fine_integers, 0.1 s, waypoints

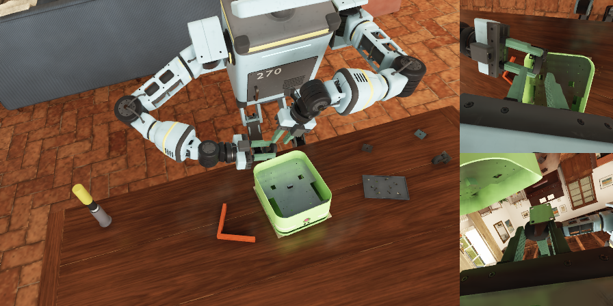R 382 -136 969, 8 98 -19, -98 11 15, 38. L 394 -103 1023, -18 -43 -88, 4 90 -44, 31. Base. Camera 1095 -323 1862, -64 5 -77, 23 97 -13
38171,-13566,96947,-11824,15117,11619,3801,39372,-10334,102274,-1138,-28943,6733,3096,0,0,0

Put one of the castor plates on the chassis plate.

38172,-13622,96925,-11828,15117,11614,0,39032,-11070,100387,-1127,-28962,6711,3098,0,22,0
